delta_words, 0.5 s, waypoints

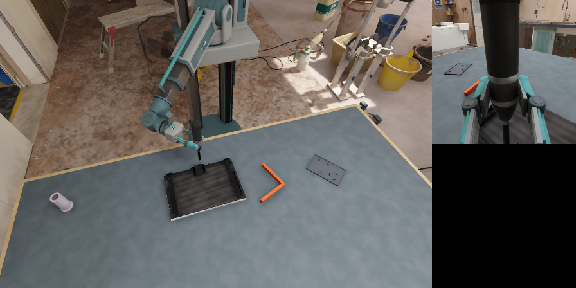R -93 713 561, 86 -1 -51, -51 -3 -86, 34. Base. Camera 909, -2 79 61, 100 3 0

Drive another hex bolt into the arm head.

R left 2 down 21 away 1 ccw 1 tipright 1 close 34
